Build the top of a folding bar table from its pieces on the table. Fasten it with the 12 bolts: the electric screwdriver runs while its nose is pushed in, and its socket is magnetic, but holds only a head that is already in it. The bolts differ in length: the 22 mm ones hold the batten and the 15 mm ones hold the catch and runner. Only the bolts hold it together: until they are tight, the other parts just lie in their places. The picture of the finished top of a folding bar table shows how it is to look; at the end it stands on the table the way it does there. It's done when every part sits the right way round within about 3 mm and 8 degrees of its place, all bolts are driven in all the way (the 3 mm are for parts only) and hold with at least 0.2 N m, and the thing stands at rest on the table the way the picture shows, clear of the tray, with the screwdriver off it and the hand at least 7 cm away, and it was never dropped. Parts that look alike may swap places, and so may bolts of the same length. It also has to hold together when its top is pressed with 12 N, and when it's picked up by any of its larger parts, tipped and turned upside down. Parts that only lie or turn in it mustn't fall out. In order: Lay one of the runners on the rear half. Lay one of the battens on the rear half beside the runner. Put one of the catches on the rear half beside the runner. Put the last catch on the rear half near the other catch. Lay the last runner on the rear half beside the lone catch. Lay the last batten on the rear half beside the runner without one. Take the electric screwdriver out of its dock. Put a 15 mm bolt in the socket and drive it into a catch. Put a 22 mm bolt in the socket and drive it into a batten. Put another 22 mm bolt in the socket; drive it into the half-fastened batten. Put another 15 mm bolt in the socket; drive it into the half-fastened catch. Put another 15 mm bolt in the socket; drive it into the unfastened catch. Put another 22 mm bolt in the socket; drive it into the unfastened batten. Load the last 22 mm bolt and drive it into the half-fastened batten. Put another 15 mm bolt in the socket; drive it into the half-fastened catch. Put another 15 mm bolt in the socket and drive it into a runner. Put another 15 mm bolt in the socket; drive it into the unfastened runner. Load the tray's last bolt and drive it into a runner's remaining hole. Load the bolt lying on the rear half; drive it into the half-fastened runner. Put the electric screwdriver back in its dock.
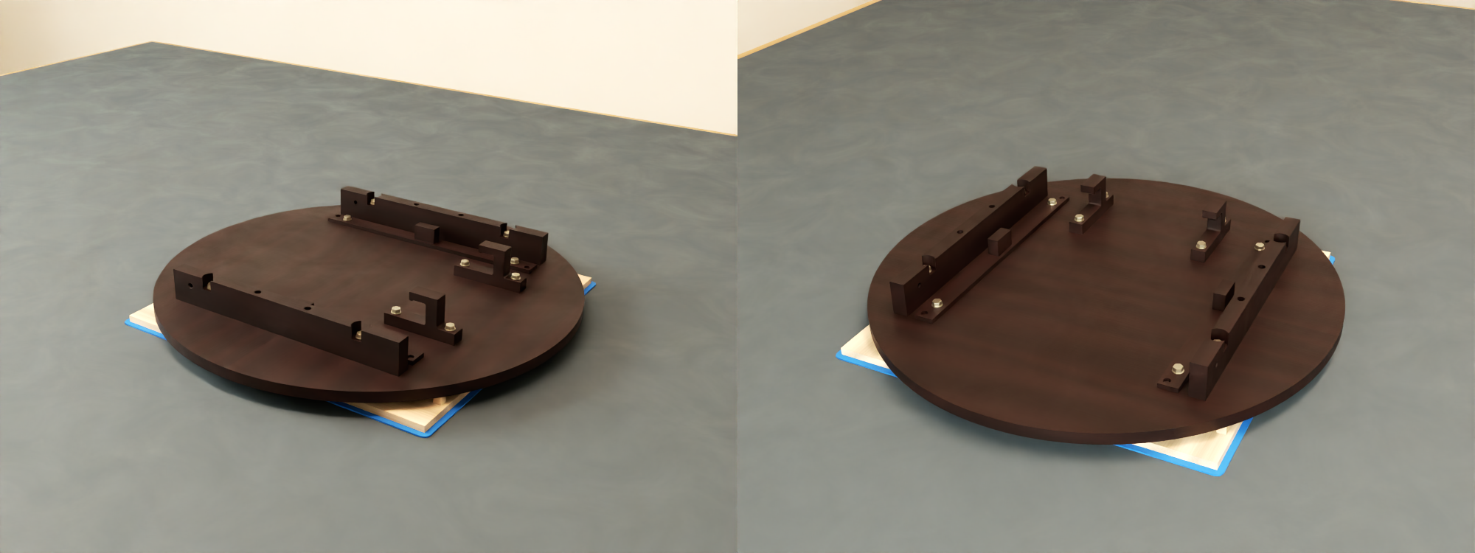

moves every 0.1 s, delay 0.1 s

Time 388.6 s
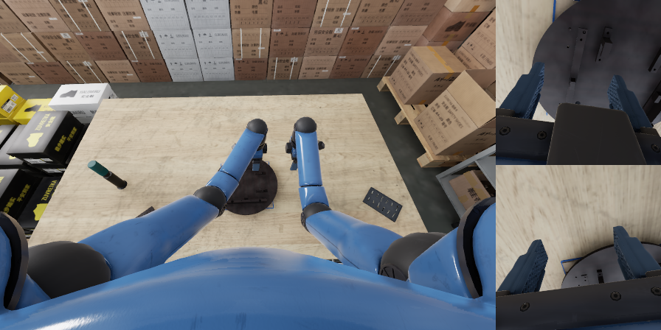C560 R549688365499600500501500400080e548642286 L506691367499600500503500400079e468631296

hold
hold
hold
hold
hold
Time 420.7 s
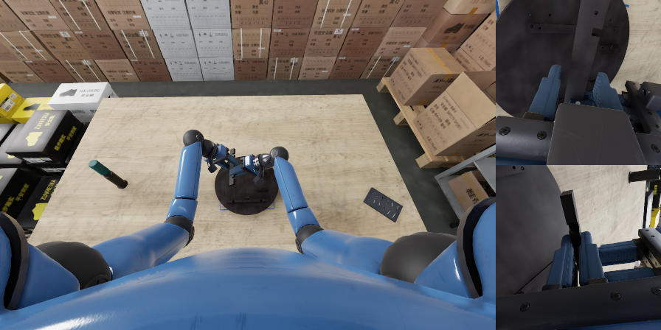C560 R481685348418558498442418499010e547647271 L482685358555583502583445501043e446645278

L498497500
L496494499
L492489500
L487485500500499500537
R501500500501498499500 L479484503500497500500
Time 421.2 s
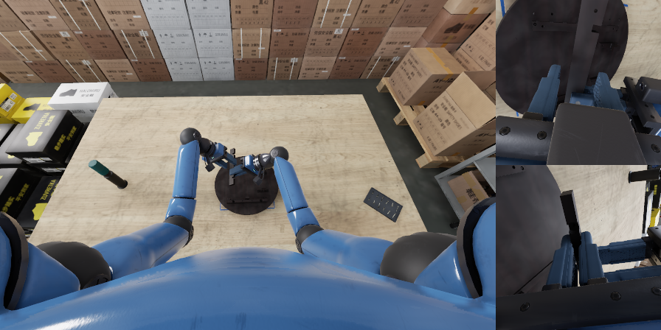C560 R481685348418558498442418499010e547647271 L479681358555584502584445501043e446645278

R503501500501495497500 L472486505500495500500
R506503502501489493500 L467491508500492500500
R510505503502482489500 L462496510499490500500
R513506504504476486500 L459498512499489500500
R515507505505473484500 L458499512500488500500
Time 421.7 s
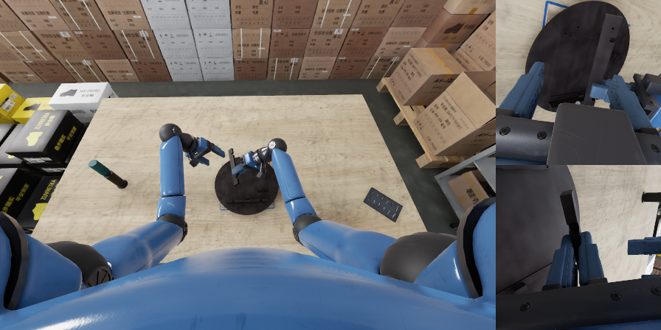C560 R485687349428568484434426483010e545645278 L462676362554584509582445513080e441644279

R516507506507471484500 L460500510500488501500
R517507507509470484500 L464500509500489501500
R518506508511471485500 L473500507500492500500
R517505509513471487500 L484500504500495500500
R517505511514471488500 L492499502
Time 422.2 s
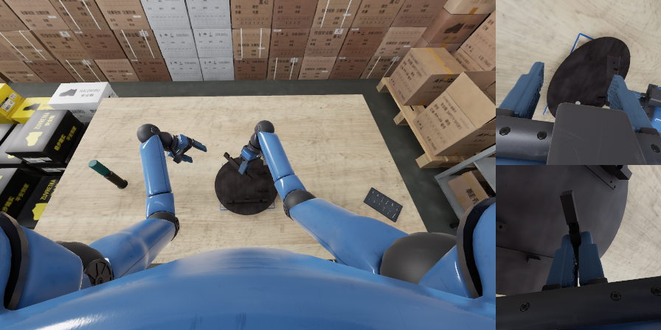C560 R494691353465588467439452437010e539636295 L443676367552584519578445529080e435643281

R518505512515470489500
R517506512516470492500
R515505512517472494500
R513504511516474495500
R511503511515476497500
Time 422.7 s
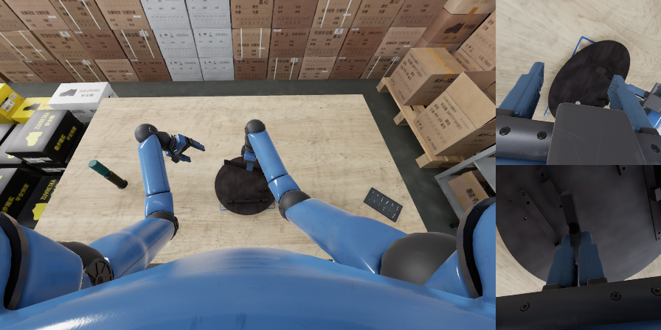C560 R503694359495599485479484403010e535636294 L442676367551584519578445530080e434643281

R508502508511482498500
R505501505507489499500
R502501503504494500500
hold
hold
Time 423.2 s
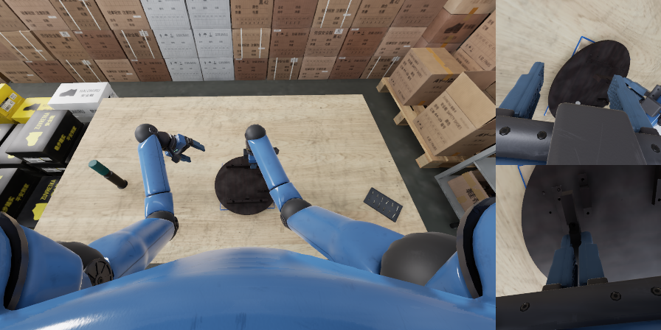C560 R506695362499600500503500400010e536639289 L442676367551584519578445530080e434643281

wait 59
R501500503
R501501508
R500502513501500499500
R500504516
R500509515
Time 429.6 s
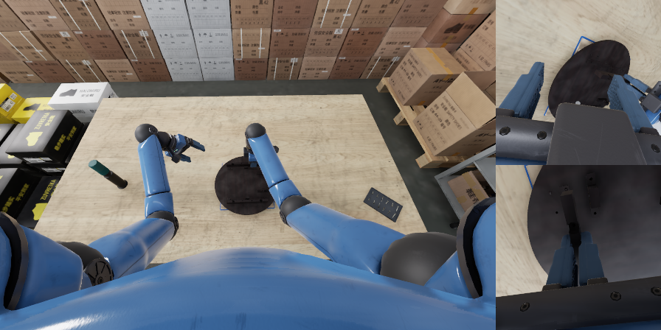C560 R506695366500600500503500400010e535637291 L442676367551584519578445530080e434643281

R500513512501500500500
R500514507
R500513502
R500509500
R500505500
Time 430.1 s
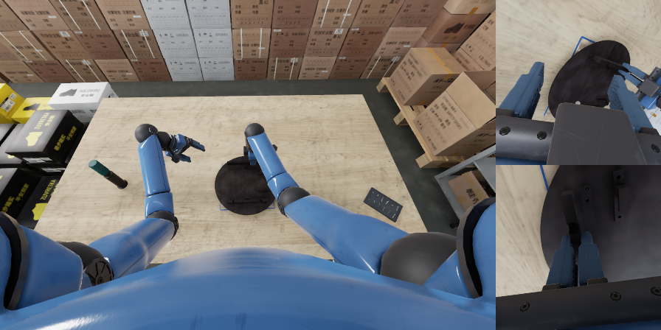C560 R506702371500600501503501400010e534634296 L442676367551584519578445530080e434643281

R500502500
hold
hold
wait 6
R500501500
R500502499
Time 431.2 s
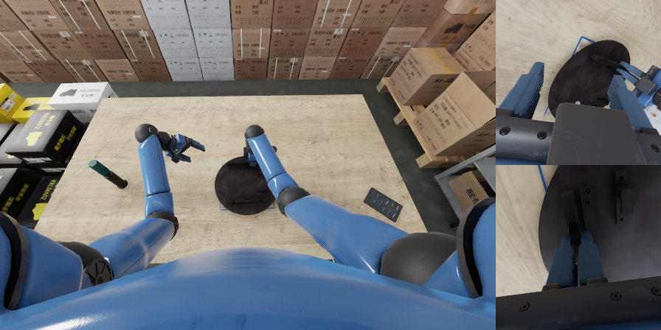C560 R506704371500600501503501400010e534634296 L442676367551584519578445530080e434643281

R500502499
R500503500
R500503500
R500503500
R500503499
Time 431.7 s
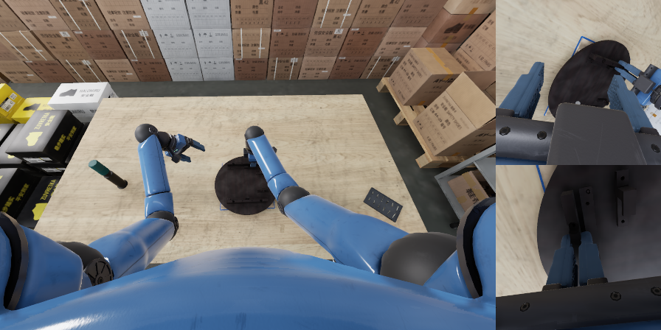C560 R506705371500600501503501400010e534634297 L442676367551584519578445530080e434643281

R500504499
hold
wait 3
L500500501
hold
hold
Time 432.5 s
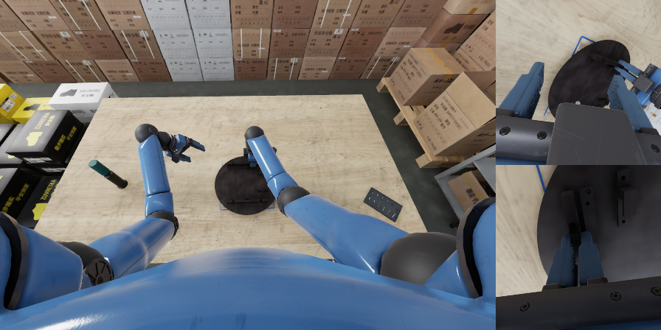C560 R506705371500600501503501400010e534634297 L442676367551584519578445530080e434643281

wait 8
R500503499
hold
R500502499
R500501499
R500500499500500500515
R500500499500500500510
hold
hold
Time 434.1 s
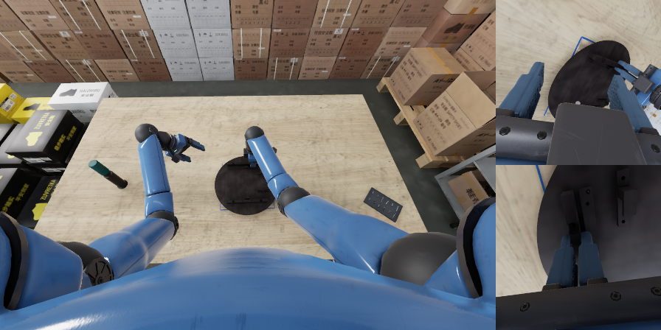C560 R506705371500600501503501400015e534634296 L442676367551584519578445530080e434643281

R500499500
hold
hold
R500498500
R500495500
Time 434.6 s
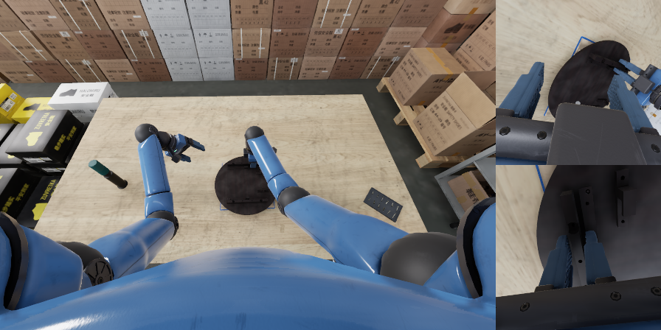C560 R506705371500600501503501400020e534634296 L442676367551584519578445530080e434643281

R500489500
R500482499500500500540
R500477500500500500540
R500476500500500500540
R500479500500500500540
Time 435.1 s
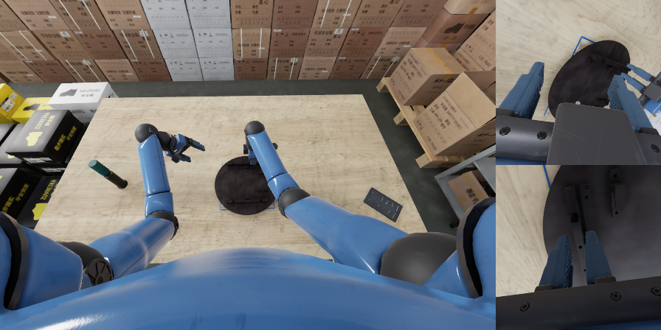C560 R506695371500600502503502400020e534635296 L442676367551584519578445530080e434643281

R500485499500500500540
R500492500500500500540
R500497500499500500532
hold
hold
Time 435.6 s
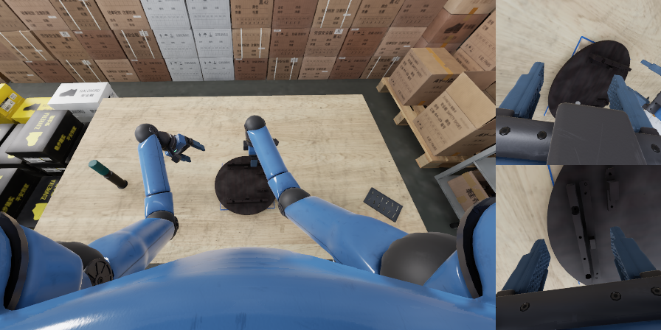C560 R506691371500600501503501400080e534634296 L442676367551584519578445530080e434643281

hold
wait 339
R500497500 L500497500
R500491500e500492499 L500491500e500492499
R500485500e500484499 L500484500e500484498
R500479499e500477499 L500479499e501478498
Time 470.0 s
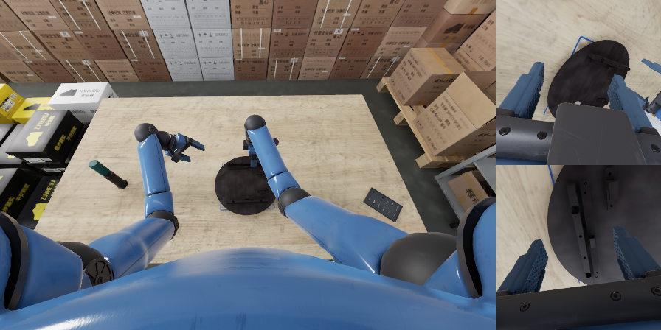C560 R506690371500600501503501400080e534634296 L442675367551584519578445530080e434643281

R500474499e500474499 L500475499e501474498
R500470499e500469499 L500470499e500469499
R500468500e500465499 L500468500e501465498
R500467500e500460499 L500467500e501461498
R500468500e501457498 L500467500e501457497
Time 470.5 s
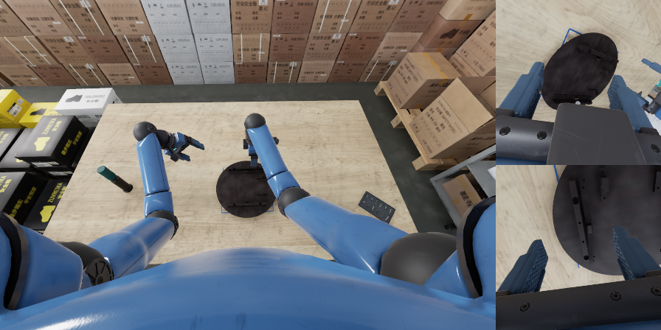C560 R506688371500600501503501400080e534634296 L442673367551584519578445530080e434643282

R500470500501500500500e501455497 L500469500e501455495
R500473499e501455496 L500473500e502455494
R501478499e502457496 L501478500e502457493
R501484499e502462496 L501484500e502462493
R501490499e502469496 L500491499e502469493
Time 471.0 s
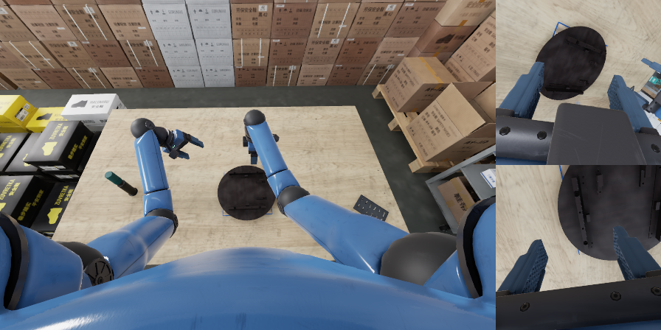C560 R506685371501600500503500400080e534634297 L442670367551584519578445530080e434642283

Re501479496 Le502479494
R500500499
hold
L500500500
hold
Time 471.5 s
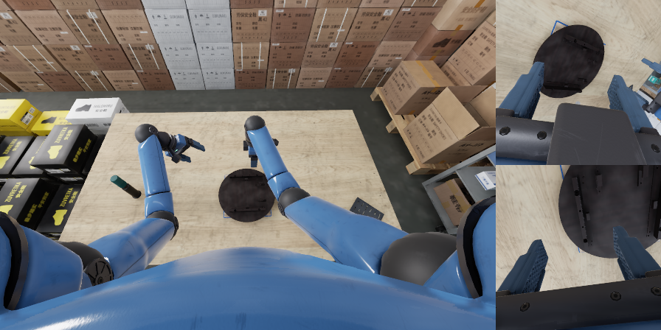C560 R506691371500600501503501400080e534634296 L442676367551584519578445530080e434643281

hold
hold
hold
hold
hold
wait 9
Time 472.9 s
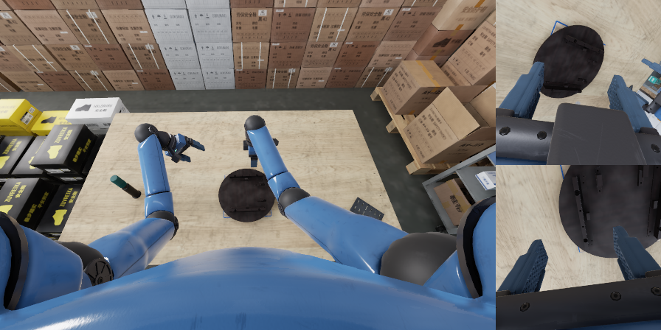C560 R506691371500600501503501400080e534634296 L442676367551584519578445530080e434643281

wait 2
B500508500
B500520500
B501529499
B501529500
B500520500
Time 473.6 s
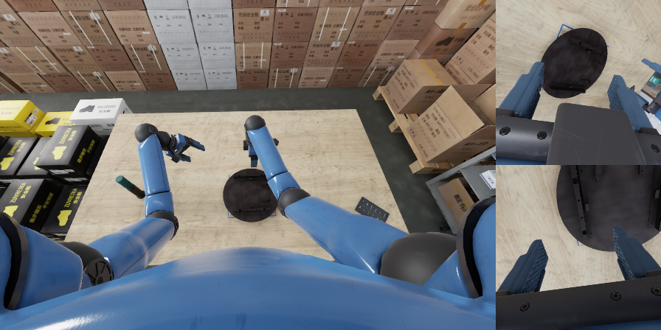C560 R505690371500600501503501400080e534634296 L441675367551584519579446530080e435643281

hold
hold
hold
hold
hold
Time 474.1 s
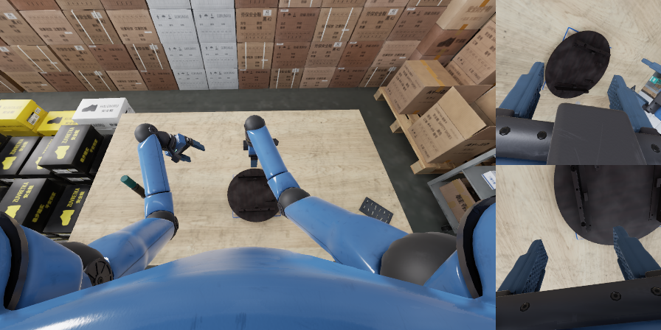C560 R505691371500600501503501400080e532634296 L441675367551584519579446530080e432643281

hold
hold
hold
hold
hold
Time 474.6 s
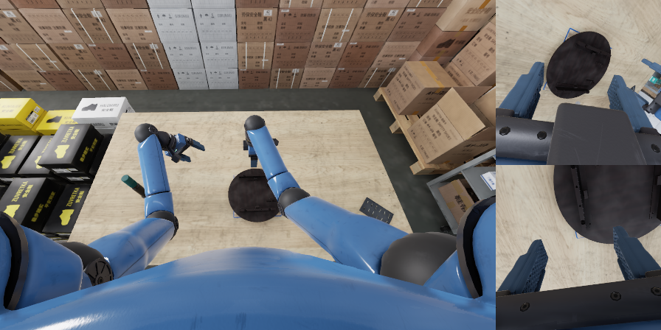C560 R507690371501600501503501400080e535634296 L443676367551584519578445530080e436643281

B500500500
hold
hold
hold
hold
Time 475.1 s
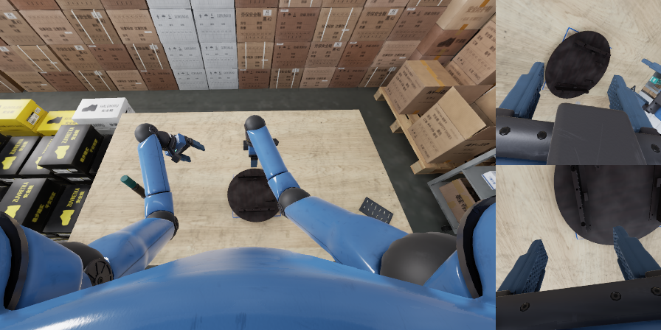C560 R506690371500600501503501400080e534634296 L442676367551584519578445530080e435643281

hold
hold
hold
hold
hold
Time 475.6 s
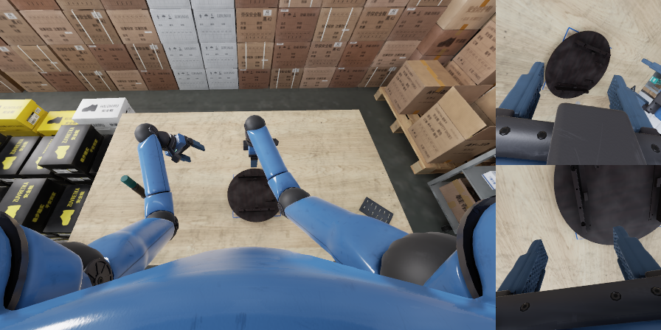C560 R506690371500600501503501400080e534634296 L442676367551584519578445530080e434643281

hold
hold
hold
hold
hold
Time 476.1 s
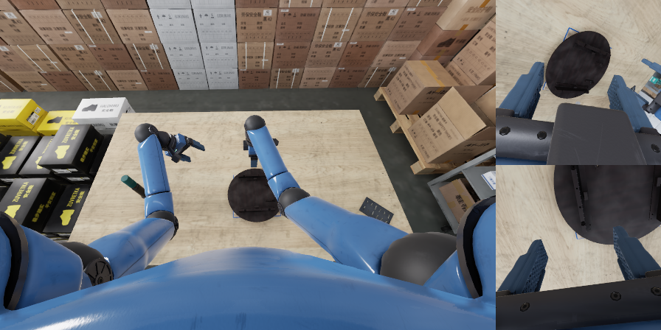C560 R506690371500600501503501400080e534634296 L442676367551584519578445530080e434643281

hold
hold
hold
hold
R501501499500502500500 L497500499
R503504498500506501460 L491501497499499502500
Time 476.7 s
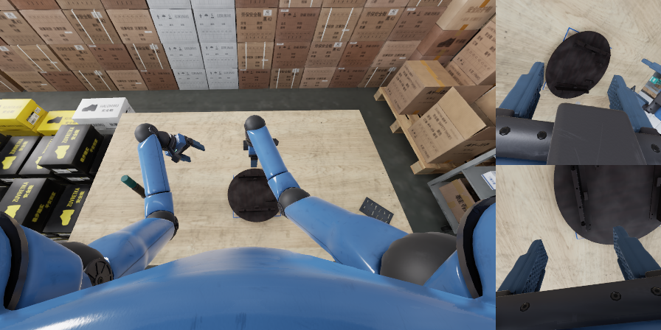C560 R506690371500600501503501400080e534634296 L442676367551584519578445530080e434643281

R507508496500514502460 L480503495498498504500
R511513495501522502460 L470505492498496505500
R515517493501528502500 L461506490498495507500
R518519492501531503500 L455507489497495508500
R518520492501533504470 L452507488496495509500
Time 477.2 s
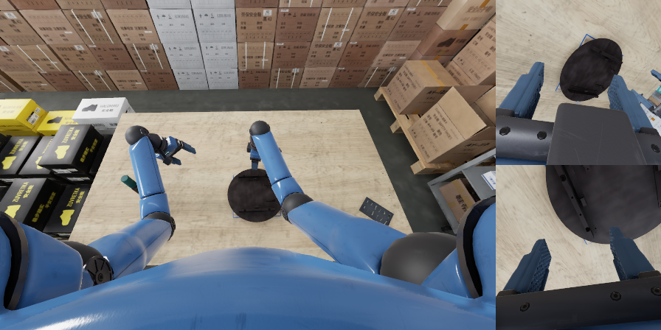C560 R511696369498600502471501404065e538638292 L429678364543588519581452535080e432643280

R519521492502534503500 L451507488495494509500
R519521492502534502500 L452508488495494509500
R519522491503535502500 L452508489495495508500
R519521491503534502500 L453508489496495508500
R518520492503532502500 L455507489496495508500
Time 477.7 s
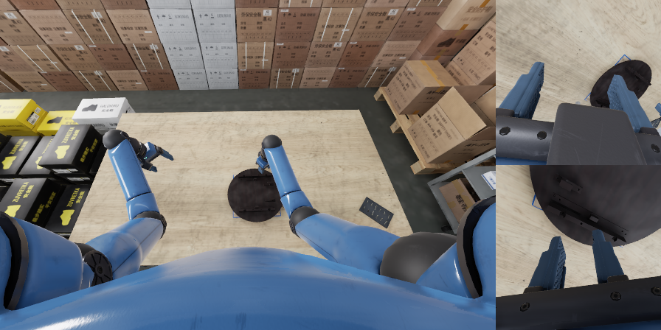C560 R521708364496600508419501441035e543643282 L402682358527595515582469547080e425641281

R518520492503532501500 L455507489495495508500
R519521492503533501500 L454507488495494509500
R520522492504534501500 L453507487495494509500
R521521491504534500500 L453506488495495508500
R519519491504532499500 L456505489495495507500
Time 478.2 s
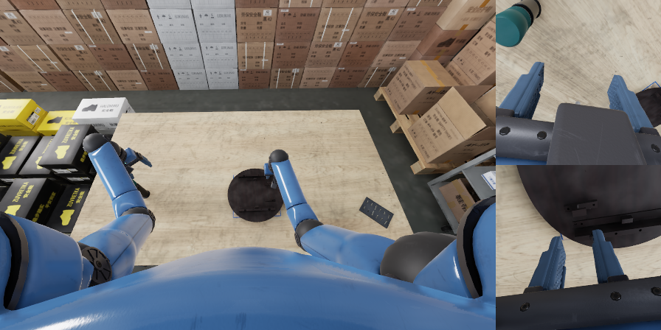C560 R532720360501599515400501501035e547646274 L377687351511599509580486558080e417638283

R517517492503529499500 L460505490495495507500
R513513494502523499500 L469504492496496506500
R509508497502515499500 L479502495497498504500
R506505498501508500500 L489501497
L496499499500499501500
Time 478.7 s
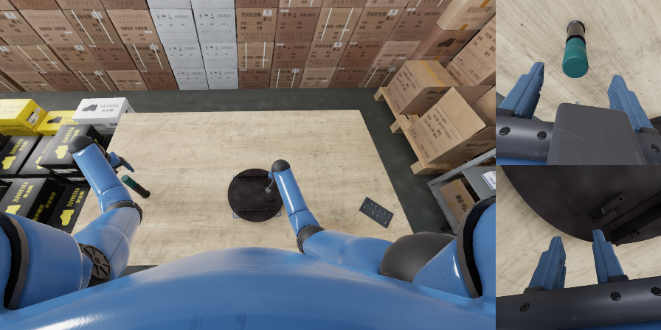C560 R540728356510598518412501547035e548647271 L358689347501600501577499564080e410633286

hold
hold
hold
hold
hold
hold
